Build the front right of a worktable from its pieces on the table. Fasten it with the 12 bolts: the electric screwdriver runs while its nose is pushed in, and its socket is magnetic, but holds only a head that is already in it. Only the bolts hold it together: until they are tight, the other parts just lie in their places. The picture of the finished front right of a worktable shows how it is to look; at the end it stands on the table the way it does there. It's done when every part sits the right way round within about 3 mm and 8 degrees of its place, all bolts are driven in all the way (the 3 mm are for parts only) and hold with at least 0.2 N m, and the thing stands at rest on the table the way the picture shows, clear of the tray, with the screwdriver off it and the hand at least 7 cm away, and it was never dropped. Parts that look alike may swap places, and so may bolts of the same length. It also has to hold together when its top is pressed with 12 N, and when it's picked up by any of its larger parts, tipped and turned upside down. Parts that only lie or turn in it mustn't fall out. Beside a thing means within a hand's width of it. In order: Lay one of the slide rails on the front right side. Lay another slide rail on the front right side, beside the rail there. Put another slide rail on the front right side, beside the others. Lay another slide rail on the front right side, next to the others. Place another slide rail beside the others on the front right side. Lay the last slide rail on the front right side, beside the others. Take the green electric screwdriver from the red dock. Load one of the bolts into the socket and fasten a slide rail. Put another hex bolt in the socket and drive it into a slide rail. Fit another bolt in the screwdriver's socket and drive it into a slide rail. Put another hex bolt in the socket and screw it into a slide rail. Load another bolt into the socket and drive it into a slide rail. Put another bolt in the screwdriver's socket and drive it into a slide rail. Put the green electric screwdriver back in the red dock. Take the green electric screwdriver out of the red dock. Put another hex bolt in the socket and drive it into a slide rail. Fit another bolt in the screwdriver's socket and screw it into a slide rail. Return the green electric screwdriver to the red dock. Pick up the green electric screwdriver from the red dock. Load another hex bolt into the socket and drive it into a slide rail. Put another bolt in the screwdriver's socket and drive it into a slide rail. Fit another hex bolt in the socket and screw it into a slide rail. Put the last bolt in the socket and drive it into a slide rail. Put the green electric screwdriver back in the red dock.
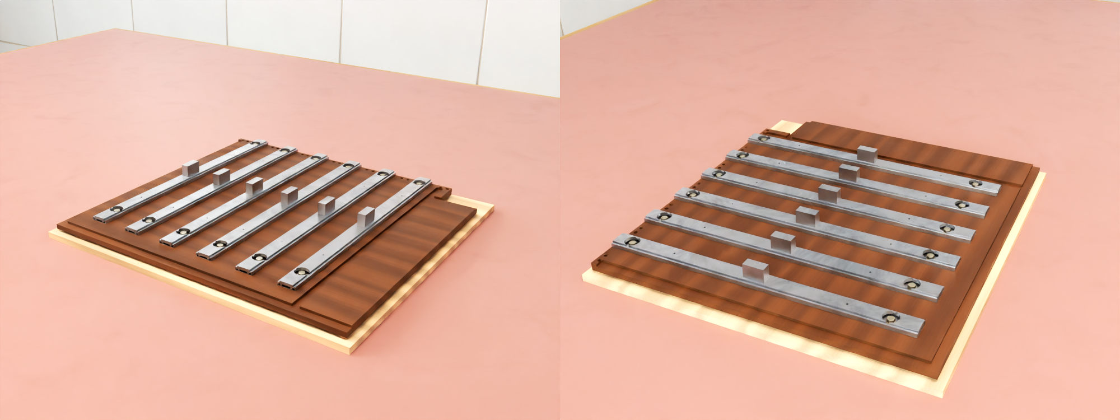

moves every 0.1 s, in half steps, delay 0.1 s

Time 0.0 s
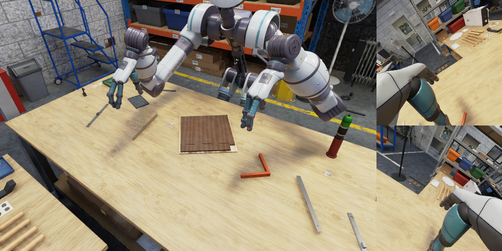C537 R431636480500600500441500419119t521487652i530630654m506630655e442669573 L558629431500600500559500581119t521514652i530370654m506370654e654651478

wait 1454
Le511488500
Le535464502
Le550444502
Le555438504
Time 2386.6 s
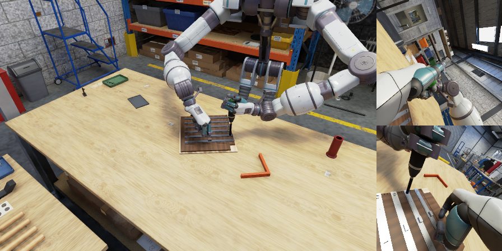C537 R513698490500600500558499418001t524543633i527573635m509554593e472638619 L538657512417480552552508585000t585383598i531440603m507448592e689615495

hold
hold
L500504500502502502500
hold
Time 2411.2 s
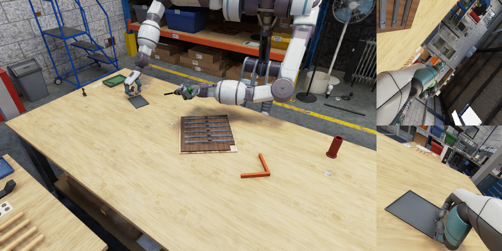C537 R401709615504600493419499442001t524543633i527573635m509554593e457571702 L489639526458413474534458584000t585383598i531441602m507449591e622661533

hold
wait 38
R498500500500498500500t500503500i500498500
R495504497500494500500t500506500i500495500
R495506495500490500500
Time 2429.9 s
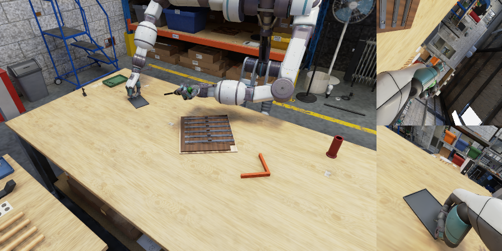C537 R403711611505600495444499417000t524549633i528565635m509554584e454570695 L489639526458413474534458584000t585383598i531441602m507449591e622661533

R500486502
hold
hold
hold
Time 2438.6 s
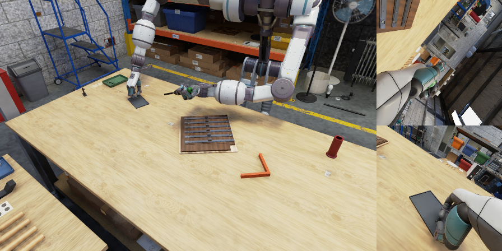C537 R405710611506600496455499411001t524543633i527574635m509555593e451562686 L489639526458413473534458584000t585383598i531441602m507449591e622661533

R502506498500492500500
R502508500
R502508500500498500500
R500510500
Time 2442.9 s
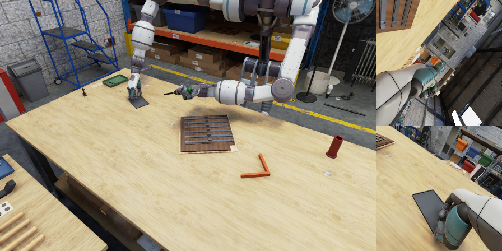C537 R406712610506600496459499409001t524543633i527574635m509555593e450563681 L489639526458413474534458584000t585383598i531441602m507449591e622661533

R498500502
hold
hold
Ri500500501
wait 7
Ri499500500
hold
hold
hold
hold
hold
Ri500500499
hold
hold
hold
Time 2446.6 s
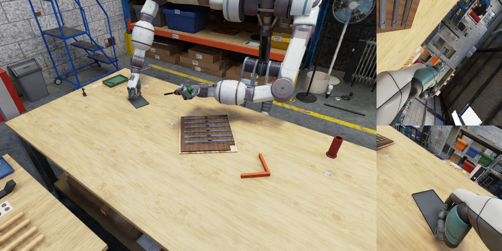C537 R405712611506600496459499409000t524547633i528568635m509555593e450563681 L489639526458413474534458584000t585383598i531441602m507449591e622661533

Rt500504500i500497500
Rt500501499i500498499m500500499
R500504500t500502499i500497499m500499496
hold
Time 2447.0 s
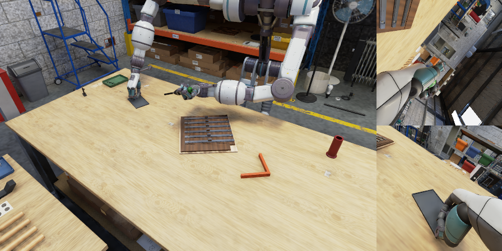C537 R406712611506600496459499409000t524550633i528566635m509554592e450563681 L489639526458413474534458584000t585383598i531441602m507449591e622661533

Rm500500496
R500502502m500500496
Rm500500496
Rm500500496
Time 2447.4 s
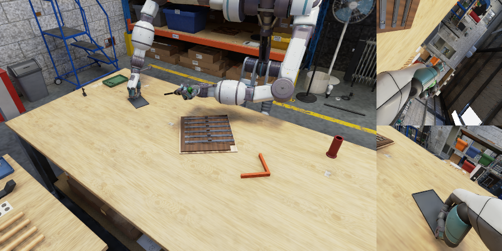C537 R406713611506600496459499409000t524549633i528565635m509554587e450563681 L489639526458413474534458584000t585383598i531441602m507449591e622661533

Rm500501497
hold
Rt501502499
hold
hold
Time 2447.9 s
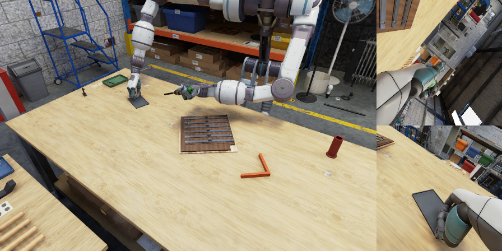C537 R406713611506600496459499409000t524549633i528565635m509555583e450563681 L489639526458413474534458584000t585383598i531441602m507449591e622661533

hold
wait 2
Re505514523
R500500500
R500494500
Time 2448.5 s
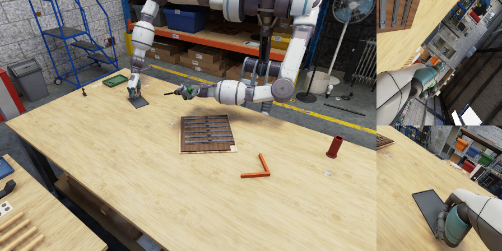C537 R405713611506600496459499409000t524549633i528565635m509555583e450564683 L489639526458413473534458584000t585383598i531441602m507449591e622661533

R500486500
R500480498
R500482498
R500490500
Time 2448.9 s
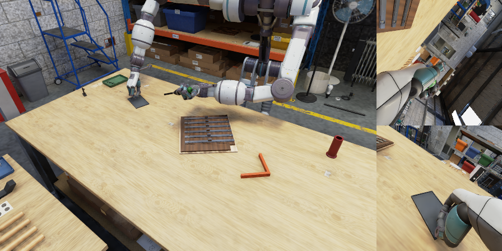C537 R405710611506600496459499409000t524549633i528565635m509555583e451562684 L489639526458413474534458584000t585383598i531441602m507449591e622661533

hold
hold
hold
hold
hold
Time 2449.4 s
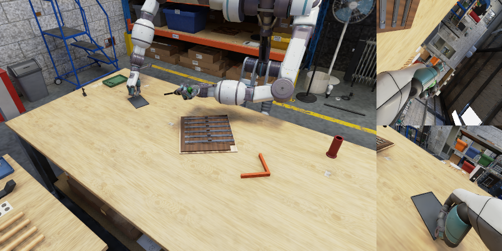C537 R405709611506600496459499409000t524549633i528565635m509555583e451561684 L489639526458413474534458584000t585383598i531441602m507449591e622661533

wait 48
R498490498
R497474497
R494468493503506503500
R490474494506514507500
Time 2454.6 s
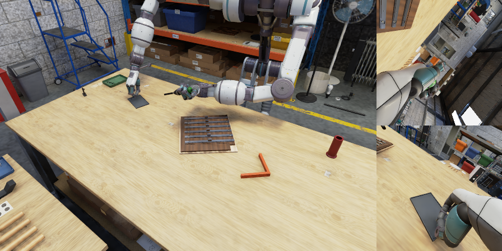C537 R405706610506600496459499409000t524549633i528565635m509555583e451559683 L489639526458413474534458584000t585383598i531441602m507449591e622661533

R489484498506518509500
R491490498506518509500
R493496495508518508500e516542556
R492500492510520508500
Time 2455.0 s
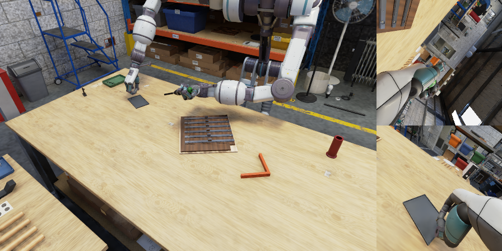C537 R403702610500600500448500414000t524549633i528565635m509555583e454561694 L489639526458413474534458584000t585383598i531441602m507449591e622661533

R492500490510522508500
R497504488511522506500
R497500486513524503500
R501500485514524499500e507556513
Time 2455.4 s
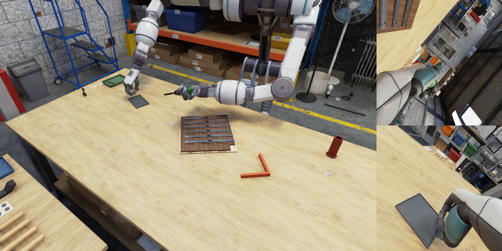C537 R401702608496600508435503424000t524549633i528565635m509555583e456570700 L489639526458413474534458584000t585383598i531441602m507449591e622661534

R507500484513522493500
R513502483514518489500
R516496478513516485500
R525502476512514481500
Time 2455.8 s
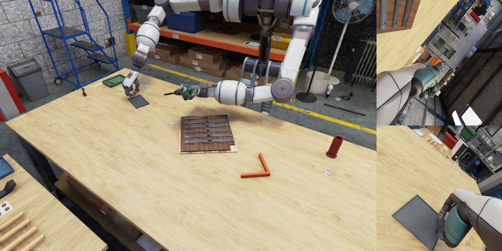C537 R402702605503598517424514436000t524549633i528565635m509555583e458584703 L489639526458413474534458584000t585383598i531441602m507449591e622661533

R529502473512510479500
R532500470511506475500
R534498470510502473500
R536496469508500474500
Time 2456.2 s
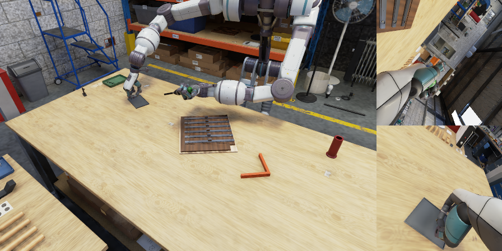C537 R409703600521595525423531444000t524549633i528565635m509555583e460601700 L489639526458413474534458584000t585383598i531441602m507449591e622661533

R534494470507498474500
R534490470505496474500
R534488470505494474500
R534486468505490474500
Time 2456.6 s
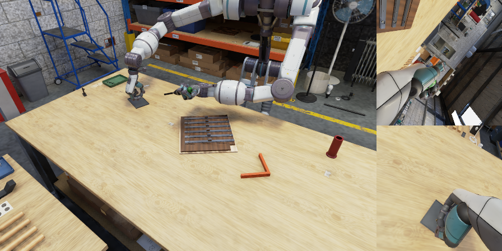C537 R417701594538588530432548445000t524549633i528565635m509555583e461611693 L489639526458413473534458584000t585383598i531441602m507449591e622661533

R536486467503490475500
R536484469503490475500t500503498
R534486470502490473500
R528486471501490477500
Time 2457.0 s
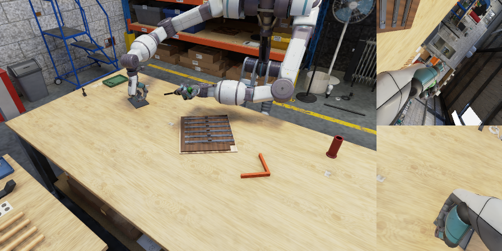C537 R426698587551579535446561442000t524549633i528565635m509555583e461618685 L489639526458413473534458584000t585383598i531441602m507449591e622661533

R525490476502492481500
R517494484501494487500
hold
hold
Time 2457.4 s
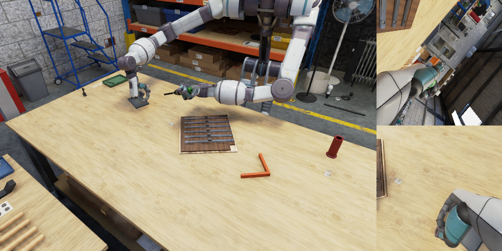C537 R431695582559570539459568439000t524549633i528565635m509555583e461623677 L489639526458413473534458584000t585383598i531441602m507449591e622661533

hold
hold
hold
hold
hold
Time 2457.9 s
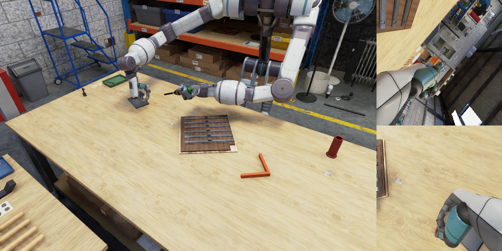C537 R431695582560570539459568439000t524549633i528565635m509555583e461623677 L489639526458413474534458584000t585383598i531441602m507449591e622661533

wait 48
R505496497497502503500e498490509
R512488491493506506500
R519482485488508511500
R527482482483510514500
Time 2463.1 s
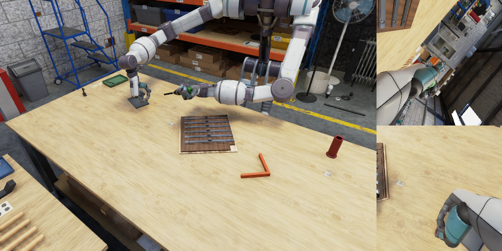C537 R433694581558573535456565438000t524549633i528565635m509555583e461622679 L489639526458413474534458584000t585383598i531441602m507449591e622661533

R533480480479512517500
R536478478479514517500
R536480476479514515500
R535480474479512515500
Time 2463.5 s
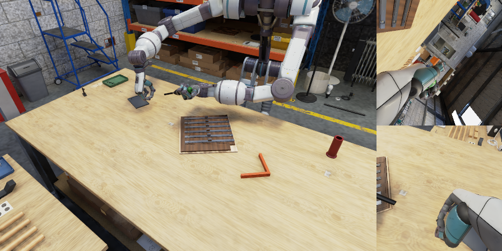C537 R440690575551584519443550435000t524549633i528565635m509555583e462616689 L489639526458413474534458584000t585383598i531441602m507449591e622661533

R535480472479512517500
R533480472479514517500
R535480474479514515500
R538480475479512515500
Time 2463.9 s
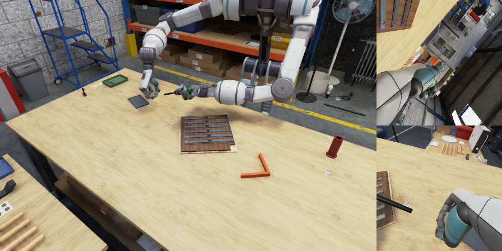C537 R446686568541591502432532434000t524549633i528565635m509555583e463611697 L489639526458413474534458584000t585383598i531441602m507449591e622661533

R538478475481510515500
R538478475482510512500
R532478477488508509500
R526482480i500499500
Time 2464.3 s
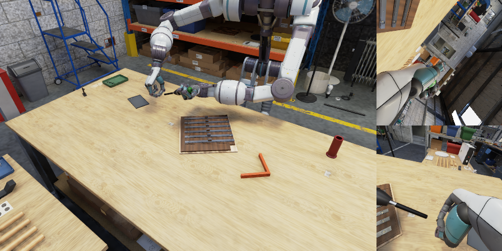C537 R454681563531594486424516437000t524549633i528565635m509555583e465611701 L489639526458413474534458584000t585383598i531441602m507449591e622661533

R515488486
R507494494
hold
R500498500
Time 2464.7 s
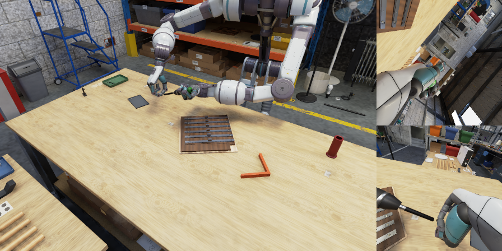C537 R457679560530594485423515437000t524549633i528565635m509555583e465614700 L489639526458413474534458584000t585383598i531441602m507449591e622661533

hold
hold
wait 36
R502498500498500502500
R505496497497502503500
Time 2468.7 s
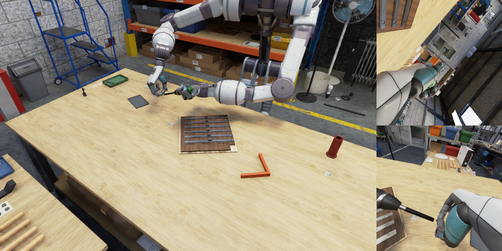C537 R456679560530594485423515437000t524549633i528565635m509555583e465614700 L489639526458413474534458584000t585383598i531441602m507449591e622661533

R507496496497502503500
R506498499497502503500
R506498499
R505500497502498498500
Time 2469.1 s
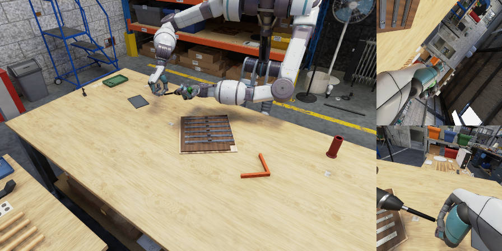C537 R458678559528594483422511438000t524549633i528565635m509555583e466615701 L489639526458413474534458584000t585383598i531441602m507449591e622661533

R503500497503498497500
R502498498503498497500
R502500500503498497500
R500500500503498497500
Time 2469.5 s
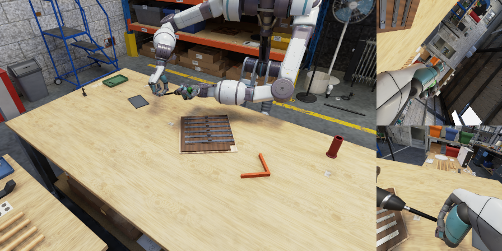C537 R458678559530594485424514437000t524549633i528565635m509555583e466615700 L489639526458413474534458584000t585383598i531441602m507449591e622661533

R500500500503498497500
hold
R500498502502498498500
R500498502503498497500
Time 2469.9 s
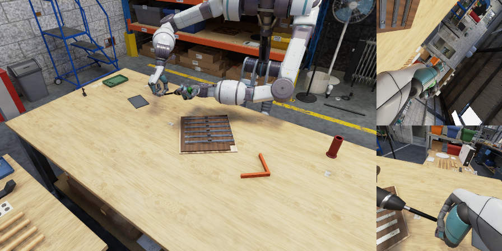C537 R458678559532594487425517437000t524549633i528565635m509555583e465615699 L489639526458413474534458584000t585383598i531441602m507449591e622661533

R500498500503498497500
R500500498503498497500
R502500498
R502500500503498497500
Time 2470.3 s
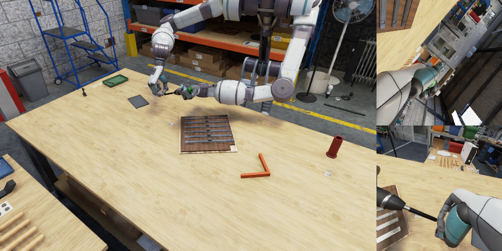C537 R459678559534594490426520436000t524549633i528565635m509555583e464615698 L489639526458413474534458584000t585383598i531441602m507449591e622661533

hold
hold
hold
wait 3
R498500500498500502500
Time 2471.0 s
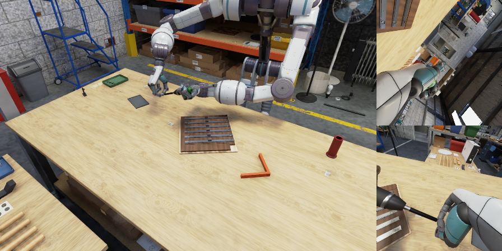C537 R459678559535593491427522436000t524549633i528565635m509555583e464615697 L489639526458413474534458584000t585383598i531441602m507449591e622661533

R497502503495502503500
R495502505495504503500
R495504507e500490508
R497504505
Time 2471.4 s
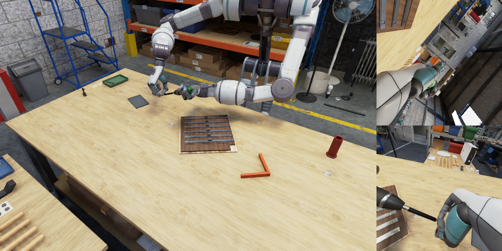C537 R458679560533594489425519436000t524549633i528565635m509555583e464614698 L489639526458413474534458584000t585383598i531441602m507449591e622661533

hold
hold
R500500500
hold
